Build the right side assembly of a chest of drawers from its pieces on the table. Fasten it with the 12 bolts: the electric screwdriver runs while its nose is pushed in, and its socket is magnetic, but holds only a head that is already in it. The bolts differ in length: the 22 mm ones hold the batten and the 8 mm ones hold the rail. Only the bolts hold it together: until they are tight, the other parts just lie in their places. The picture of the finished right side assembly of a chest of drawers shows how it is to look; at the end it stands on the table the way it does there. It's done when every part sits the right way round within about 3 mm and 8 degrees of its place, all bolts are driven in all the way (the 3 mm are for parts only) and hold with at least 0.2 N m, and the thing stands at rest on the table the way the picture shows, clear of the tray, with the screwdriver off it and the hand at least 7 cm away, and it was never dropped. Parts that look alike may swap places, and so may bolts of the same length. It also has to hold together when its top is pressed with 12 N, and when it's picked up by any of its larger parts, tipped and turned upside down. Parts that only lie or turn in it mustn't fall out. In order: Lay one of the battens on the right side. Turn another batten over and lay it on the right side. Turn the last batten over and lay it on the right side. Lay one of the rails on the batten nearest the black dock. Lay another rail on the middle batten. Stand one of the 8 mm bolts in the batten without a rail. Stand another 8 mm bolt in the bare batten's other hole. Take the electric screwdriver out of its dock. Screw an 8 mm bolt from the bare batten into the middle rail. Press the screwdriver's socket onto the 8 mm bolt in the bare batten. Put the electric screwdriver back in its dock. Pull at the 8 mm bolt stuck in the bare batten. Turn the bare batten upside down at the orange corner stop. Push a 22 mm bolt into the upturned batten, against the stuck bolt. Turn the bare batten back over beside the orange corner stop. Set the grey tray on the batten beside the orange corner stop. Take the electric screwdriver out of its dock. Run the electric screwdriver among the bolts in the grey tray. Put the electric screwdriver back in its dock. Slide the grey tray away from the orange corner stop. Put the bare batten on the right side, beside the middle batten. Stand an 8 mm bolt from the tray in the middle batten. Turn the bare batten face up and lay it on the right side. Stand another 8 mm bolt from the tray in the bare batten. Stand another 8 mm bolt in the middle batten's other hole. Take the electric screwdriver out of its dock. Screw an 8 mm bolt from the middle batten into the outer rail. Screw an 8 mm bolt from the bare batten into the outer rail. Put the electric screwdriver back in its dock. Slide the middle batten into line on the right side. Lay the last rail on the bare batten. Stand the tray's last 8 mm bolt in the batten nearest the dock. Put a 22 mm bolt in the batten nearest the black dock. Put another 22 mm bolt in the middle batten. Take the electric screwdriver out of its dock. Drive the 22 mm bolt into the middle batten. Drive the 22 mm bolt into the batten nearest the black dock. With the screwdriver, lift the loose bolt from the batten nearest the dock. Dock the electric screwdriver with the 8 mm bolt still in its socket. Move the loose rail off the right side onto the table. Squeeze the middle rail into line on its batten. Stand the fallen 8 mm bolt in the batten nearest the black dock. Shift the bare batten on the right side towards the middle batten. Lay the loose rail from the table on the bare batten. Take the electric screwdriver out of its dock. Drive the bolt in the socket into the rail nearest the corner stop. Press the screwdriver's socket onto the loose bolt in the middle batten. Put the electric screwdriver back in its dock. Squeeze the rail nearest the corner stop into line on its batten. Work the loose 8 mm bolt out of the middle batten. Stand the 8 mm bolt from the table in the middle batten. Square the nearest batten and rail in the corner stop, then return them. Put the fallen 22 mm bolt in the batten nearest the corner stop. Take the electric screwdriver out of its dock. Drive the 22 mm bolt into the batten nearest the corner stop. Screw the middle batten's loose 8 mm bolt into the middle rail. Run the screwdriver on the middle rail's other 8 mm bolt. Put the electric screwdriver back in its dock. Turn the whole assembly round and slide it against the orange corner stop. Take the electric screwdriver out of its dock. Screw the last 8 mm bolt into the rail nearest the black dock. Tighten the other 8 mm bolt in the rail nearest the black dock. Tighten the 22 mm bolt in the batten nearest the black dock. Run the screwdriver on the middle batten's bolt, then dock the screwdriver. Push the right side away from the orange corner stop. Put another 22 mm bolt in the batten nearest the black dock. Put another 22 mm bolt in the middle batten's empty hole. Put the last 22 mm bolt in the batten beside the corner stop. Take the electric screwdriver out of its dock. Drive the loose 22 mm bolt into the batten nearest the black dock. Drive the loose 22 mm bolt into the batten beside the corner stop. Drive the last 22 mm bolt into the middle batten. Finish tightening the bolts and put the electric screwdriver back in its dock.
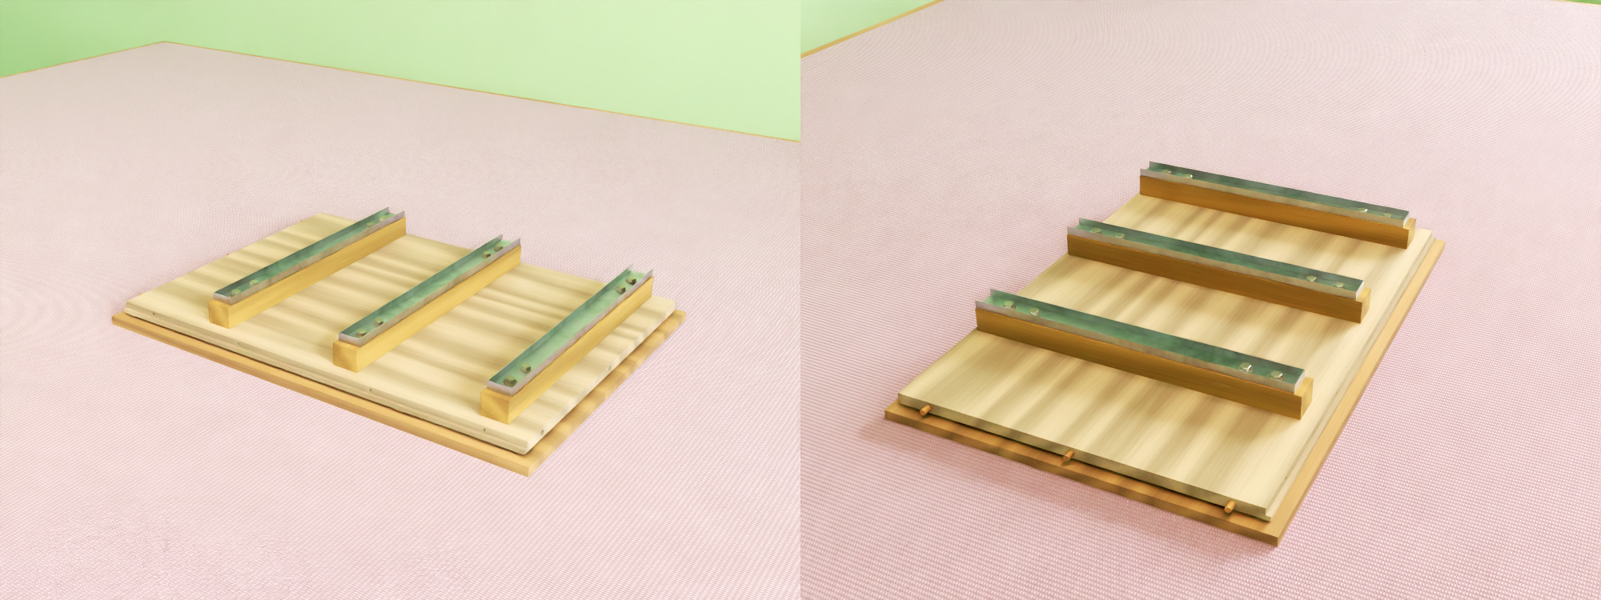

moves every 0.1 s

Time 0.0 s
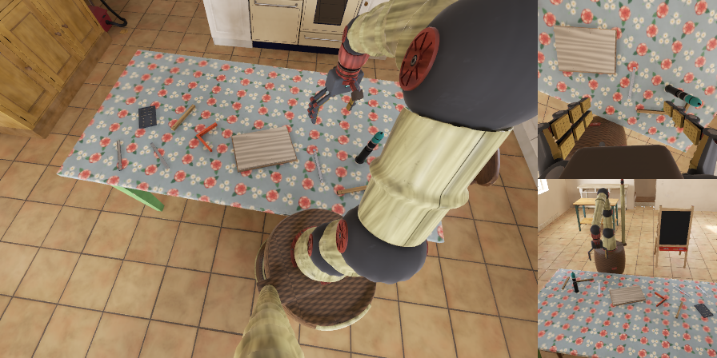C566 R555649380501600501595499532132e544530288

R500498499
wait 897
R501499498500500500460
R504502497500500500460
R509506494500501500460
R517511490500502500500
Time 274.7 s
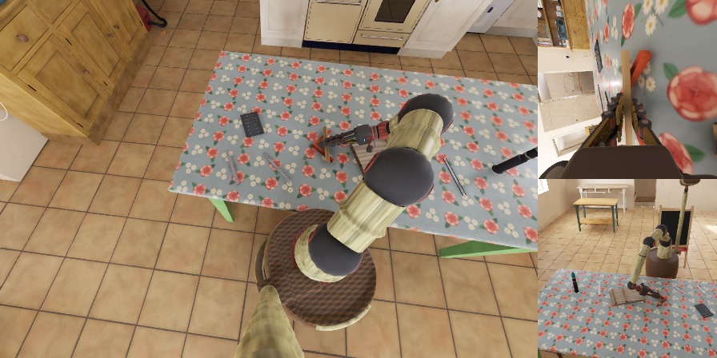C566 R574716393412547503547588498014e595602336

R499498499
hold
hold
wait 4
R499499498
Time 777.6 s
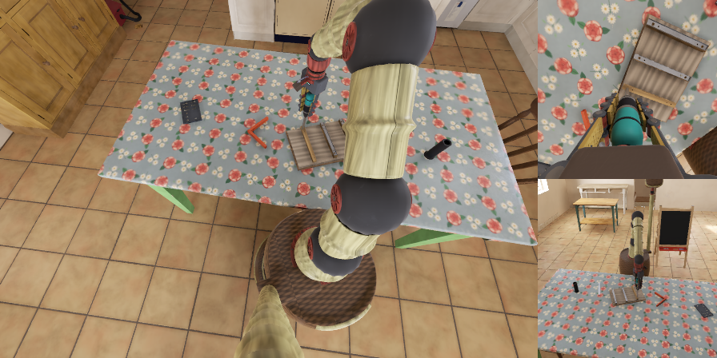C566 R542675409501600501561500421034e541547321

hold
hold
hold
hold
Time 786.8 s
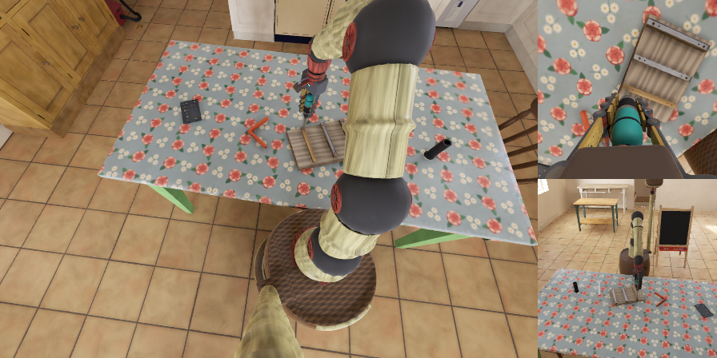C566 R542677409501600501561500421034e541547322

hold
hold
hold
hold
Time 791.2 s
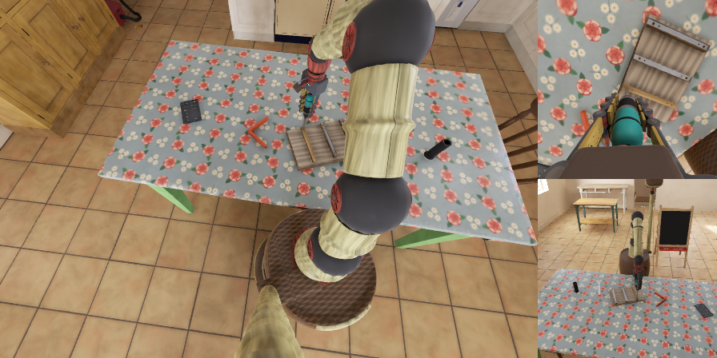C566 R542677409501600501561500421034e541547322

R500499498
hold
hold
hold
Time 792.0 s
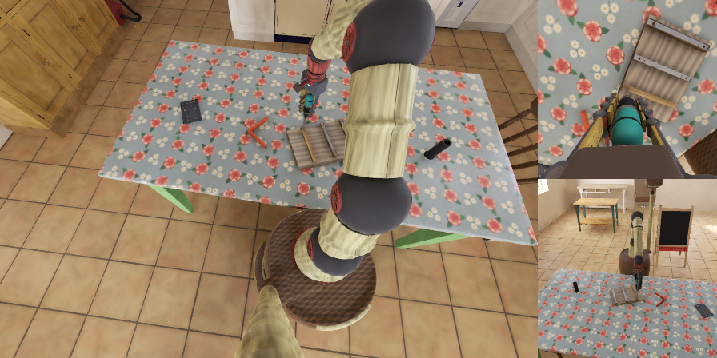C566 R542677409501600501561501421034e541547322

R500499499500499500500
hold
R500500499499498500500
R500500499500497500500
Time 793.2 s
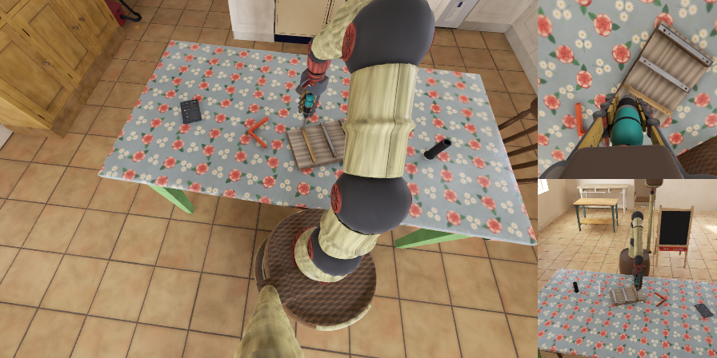C566 R542677409501600501575500434034e541547322

R500499499500493500500
R500499499500493500500
R500499499500493500500
R500499499500493500500
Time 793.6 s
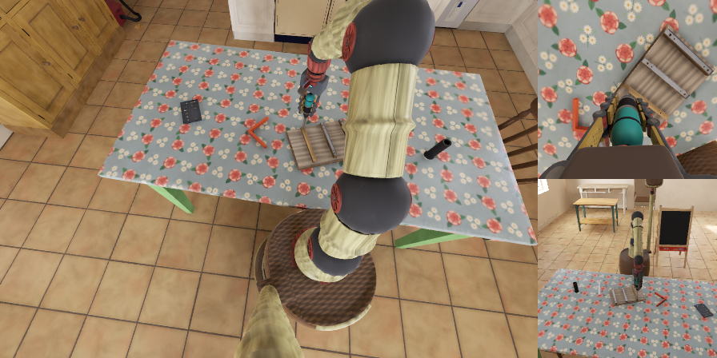C566 R542677409501600501581500442034e541547322

R500499499500494500500
R500499499500495500500
R500499499500496500500
R500499499500497500500
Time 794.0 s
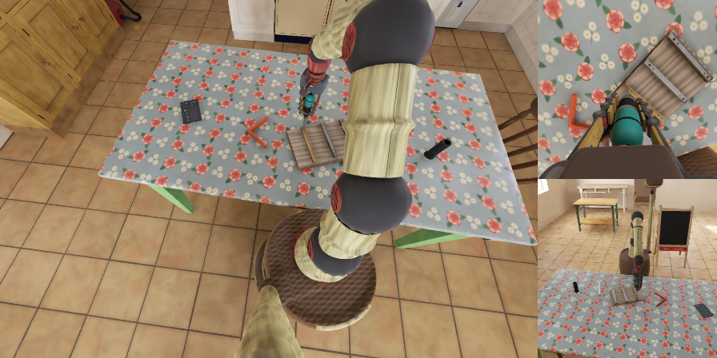C566 R542677409501600501586500448034e541547322

hold
R500499498500499500500
hold
hold
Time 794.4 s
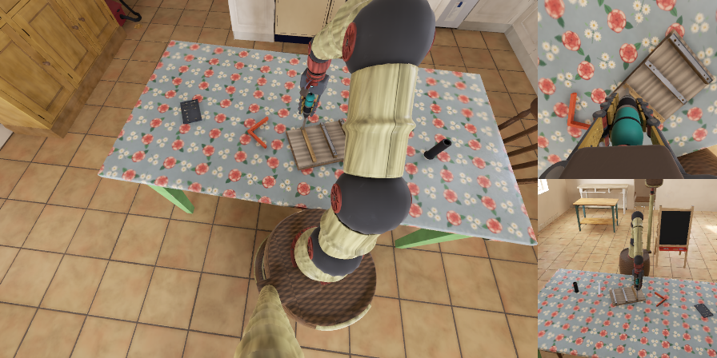C566 R542677409501600502586500450034e541547322

hold
R500499499
hold
hold
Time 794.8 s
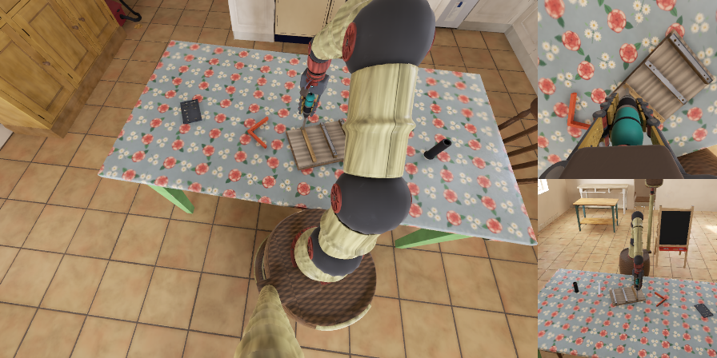C566 R542677409501600501586500450034e541547322

hold
hold
hold
hold
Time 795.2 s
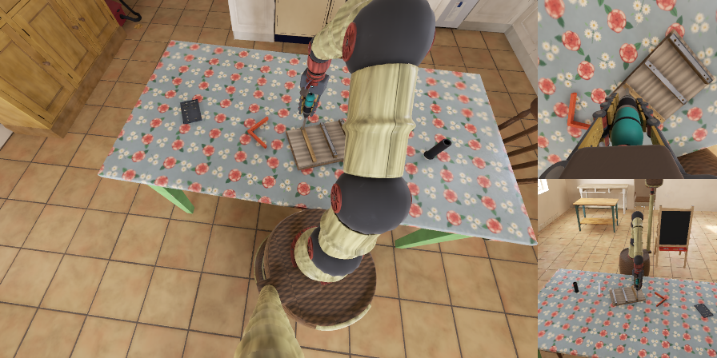C566 R542677409501600501586500450034e541547322

hold
hold
hold
hold
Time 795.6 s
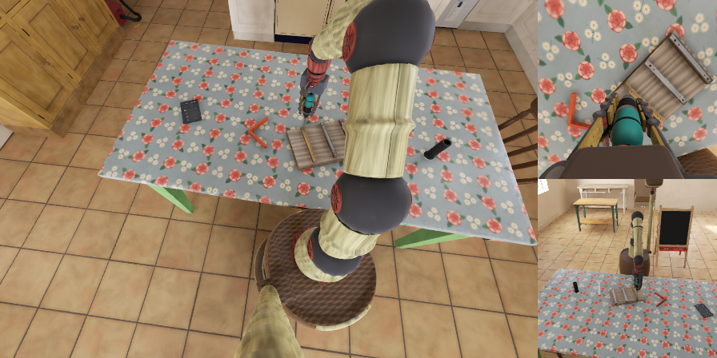C566 R542677409501600501586500450034e541547322

hold
hold
hold
hold
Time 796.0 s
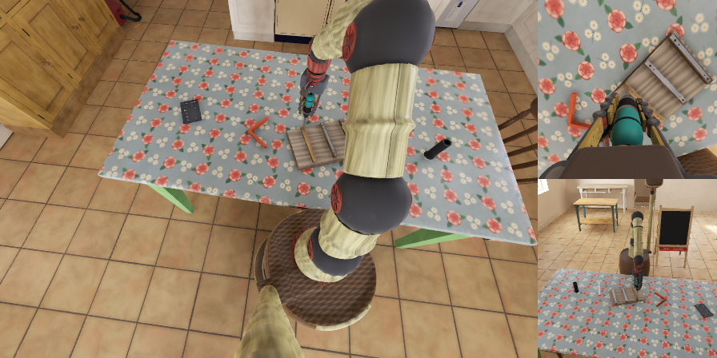C566 R542677409501600501586500450034e541547322

hold
hold
hold
hold
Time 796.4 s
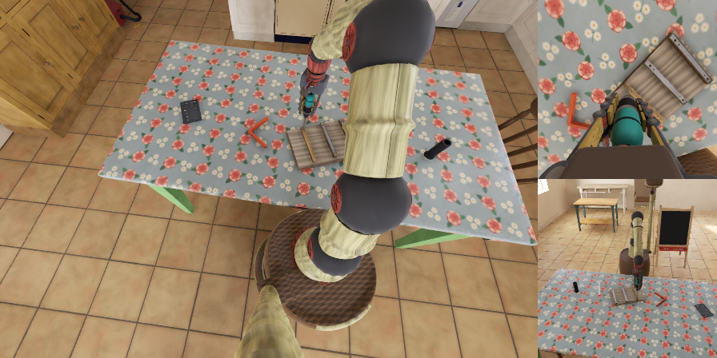C566 R542677409501600501586500450034e541547322

hold
hold
hold
hold
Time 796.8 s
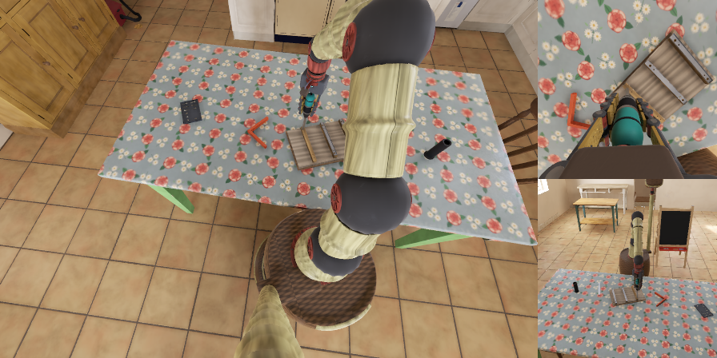C566 R542677409501600501586500450034e541547322

hold
hold
hold
hold
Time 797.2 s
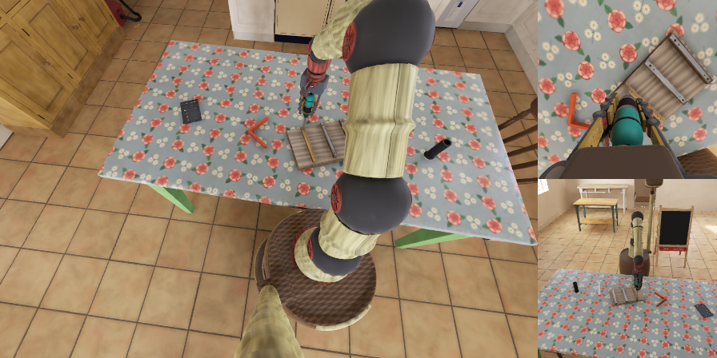C566 R542677409501600501586500450034e541547322

hold
hold
hold
hold
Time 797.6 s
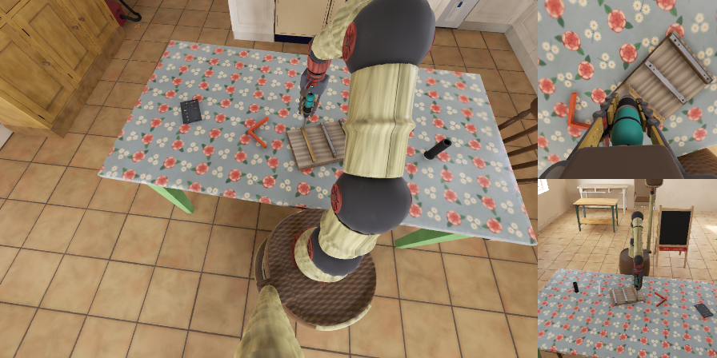C566 R542677409501600501586500450034e541547322

hold
hold
hold
hold
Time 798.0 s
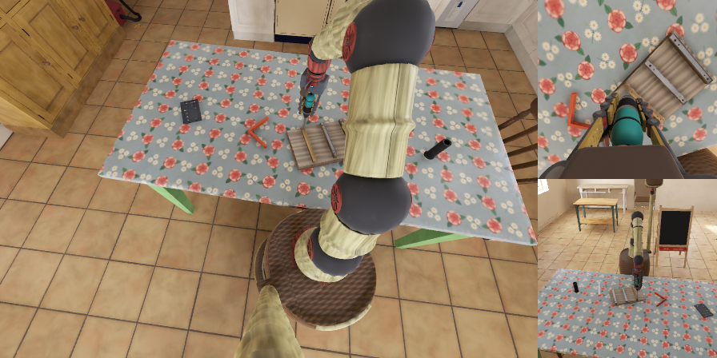C566 R542677409501600501586500450034e541547322

hold
R500499499500498500500
R500499499500496500500
R500499499500495500500
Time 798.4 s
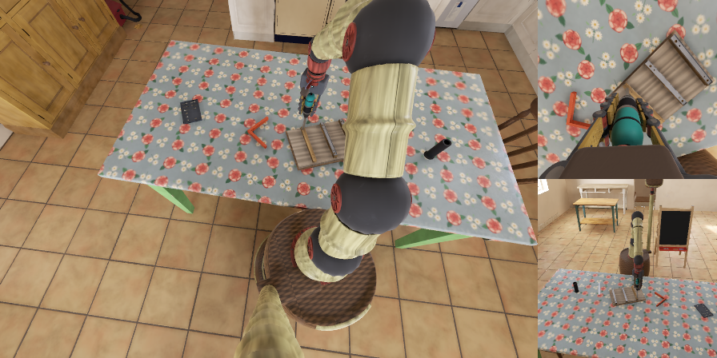C566 R542677409501600501588500452034e541547322

R500499499500493500500
R500499499500491500500
R500500499500489500500
R500500499500489500500
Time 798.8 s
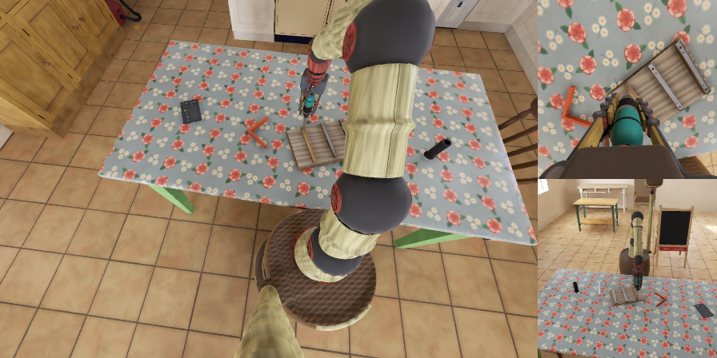C566 R542677409501600501593500464034e541547322

R500499498500489500500
R500499498500490500500
R500499498500490500500
R500499499500489500500
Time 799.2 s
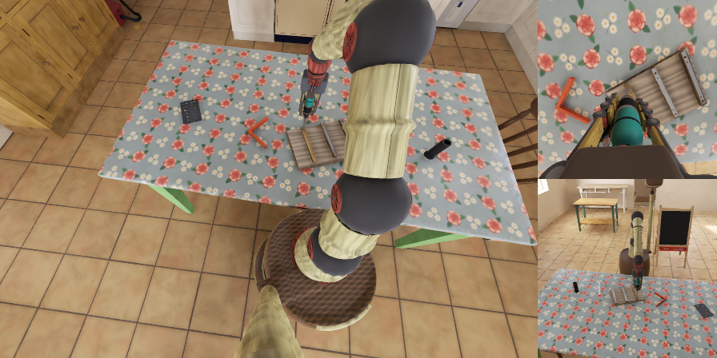C566 R542677409501600502598500478034e541547322

R500499499500489500500
R500499499500490500500
R500499499500490500500
R500499499500489500500
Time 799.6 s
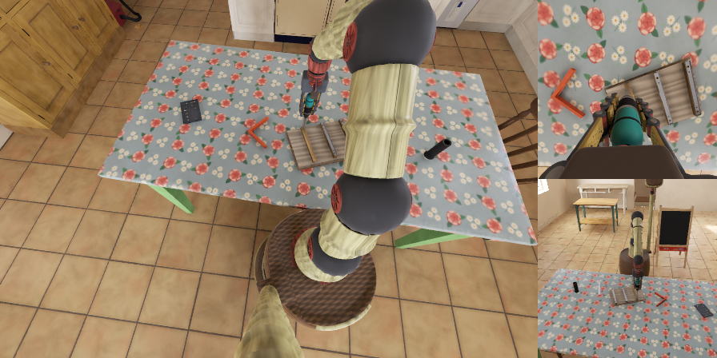C566 R542677409500600502600500494034e541547322

R500499499500489500500
R500500499500489500500
R500500499500490500500
R500499499500490500500
